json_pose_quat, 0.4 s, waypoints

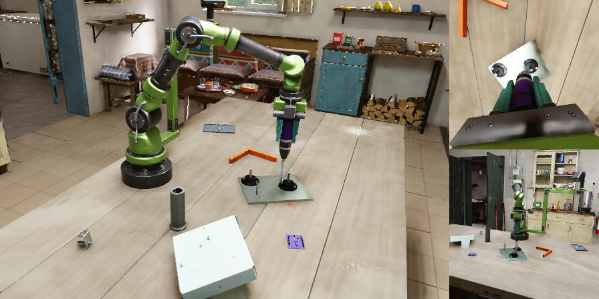R 426 149 937, 0 0 -100, 96 27 0, 37. Camera 668 -895 1361, -36 84 -41, 91 41 4
{"arm": {"position": [0.426, 0.149, 0.937], "rotation": [0.000, 0.603, 0.798, 0.001], "gripper": 0.037}}

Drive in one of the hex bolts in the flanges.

{"arm": {"position": [0.427, 0.150, 0.933], "rotation": [0.004, 0.602, 0.799, 0.005], "gripper": 0.027}}
